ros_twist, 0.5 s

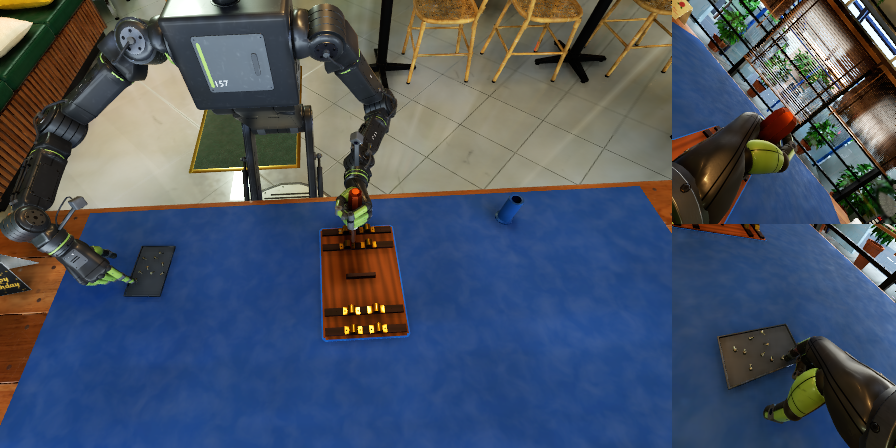R 463 -350 29, -27 10 -96, 74 65 -14, 52, tips 15 1 125, 15 93 126, 6 43 74, -10 41 66, -21 40 59. L 462 221 202, 68 -73 4, -72 -68 -11, 0, tips 35 -64 102, 20 -37 68, 6 -36 68, -9 -32 64, -22 -30 62. Base. Camera 860 225 824, -53 0 -85, 4 100 -2

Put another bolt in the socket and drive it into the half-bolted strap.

right_twist: {linear: {x: -0.015, y: 0.013, z: -0.007}, angular: {x: 0.00, y: 0.00, z: 0.00}}
right_gripper: {position: 0.052}
right_thumb: {thumb_x: 0.000, thumb_y: 0.000, thumb_z: 0.000}
right_index: {index_x: 0.000, index_y: 0.000, index_z: 0.000}
right_middle: {middle_x: 0.000, middle_y: 0.000, middle_z: 0.000}
right_ring: {ring_x: 0.000, ring_y: 0.000, ring_z: 0.000}
right_little: {little_x: 0.000, little_y: 0.000, little_z: 0.000}
left_twist: {linear: {x: 0.000, y: 0.000, z: 0.000}, angular: {x: 0.00, y: 0.00, z: 0.00}}
left_gripper: {position: 0.000}
left_thumb: {thumb_x: 0.000, thumb_y: 0.000, thumb_z: 0.000}
left_index: {index_x: 0.000, index_y: 0.000, index_z: 0.000}
left_middle: {middle_x: 0.000, middle_y: 0.000, middle_z: 0.000}
left_ring: {ring_x: 0.000, ring_y: 0.000, ring_z: 0.000}
left_little: {little_x: 0.000, little_y: 0.000, little_z: 0.000}
cmd_vel: {linear: {x: 0.000, y: 0.000}, angular: {z: 0.000}}
